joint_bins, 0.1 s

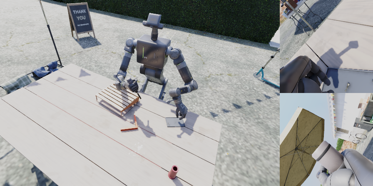R joints 36 4 -29 83 129 -43 15, 491 88 326, -42 75 51, 90 43 10, 0, tips 36 63 103, 19 35 71, 6 34 70, -9 30 67, -21 29 65. L joints 19 43 -13 108 9 -106 79, 438 434 47, 0 0 -100, -37 -93 0, 2, tips 15 -34 125, 16 -59 125, 6 -43 74, -9 -40 66, -21 -39 60. Torso joints 269. Base. Camera 1292 431 948, -70 -29 -65, -42 90 5

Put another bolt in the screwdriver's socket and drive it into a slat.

128 128 128 128 128 128 128 0 128 128 128 128 128 128 128 128 128 128 128 128 128 128 128 128 128 128 128 128 128 128 82 128 141 128 128 115 127 128 128 128 128 128 128 128 128 128 128 128 128 128
